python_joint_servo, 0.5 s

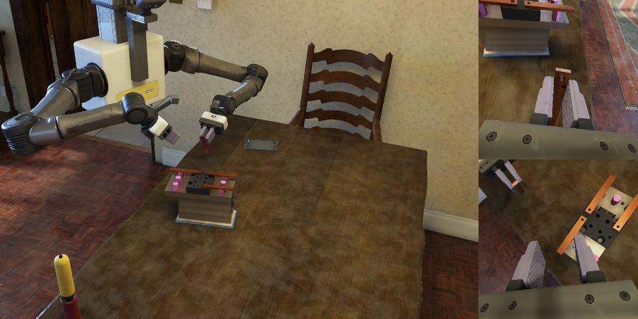R joints 87 62 -75 118 -68 61 -21, 466 -183 300, 13 68 -73, 97 -24 -5, 41. L joints 64 52 -80 132 -116 29 10, 405 48 176, 23 -86 -45, -96 -28 5, 15. Torso joints 502. Base. Camera 1516 -1132 1046, -54 67 -51, 77 64 4
right.servo_j([1.525, 1.077, -1.316, 2.065, -1.185, 1.067, -0.360])
right.gripper.move(0.041)
left.servo_j([1.110, 0.907, -1.404, 2.304, -2.021, 0.505, 0.173])
left.gripper.move(0.015)
torso.move(0.502)
base.move(0.000, 0.000, 0.000)

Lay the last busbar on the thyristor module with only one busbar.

right.servo_j([1.457, 0.875, -1.254, 1.959, -1.060, 1.044, -0.544])
left.servo_j([1.162, 0.934, -1.527, 2.233, -1.811, 0.017, -0.074])
left.gripper.move(0.006)
